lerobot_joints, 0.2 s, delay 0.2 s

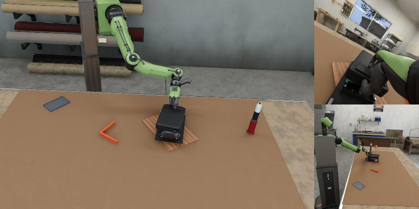R joints 4 59 67 -90 105, 309 -745 880, -11 -38 -92, -45 -80 39, 27, tips 17 18 108, 16 75 108, 6 45 63, -11 43 56. Torso joints 702. Base. Camera -243 -2026 1953, 26 76 -60, 96 -29 4
{"j1.pos": 4.0, "j2.pos": 58.9, "j3.pos": 66.8, "j4.pos": -89.9, "j5.pos": 104.9, "grip.pos": 28, "thumb_x.pos": 16.8, "thumb_y.pos": 18.3, "thumb_z.pos": 108.1, "index_x.pos": 16.2, "index_y.pos": 74.9, "index_z.pos": 108.0, "middle_x.pos": 6.4, "middle_y.pos": 45.0, "middle_z.pos": 62.5, "ring_x.pos": -10.7, "ring_y.pos": 42.8, "ring_z.pos": 55.7, "t1.pos": 702.1, "forward.pos": 0.0, "left.pos": 0.0, "turn_left.pos": 0.0}

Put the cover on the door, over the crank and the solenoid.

{"j1.pos": -0.7, "j2.pos": 59.4, "j3.pos": 72.9, "j4.pos": -90.5, "j5.pos": 105.8, "grip.pos": 12, "thumb_x.pos": 18.1, "thumb_y.pos": 39.5, "thumb_z.pos": 101.7, "index_x.pos": 20.0, "index_y.pos": 55.3, "index_z.pos": 97.3, "middle_x.pos": 6.4, "middle_y.pos": 44.2, "middle_z.pos": 63.1, "ring_x.pos": -10.2, "ring_y.pos": 42.3, "ring_z.pos": 56.2, "t1.pos": 702.3, "forward.pos": 0.0, "left.pos": 0.0, "turn_left.pos": 0.0}
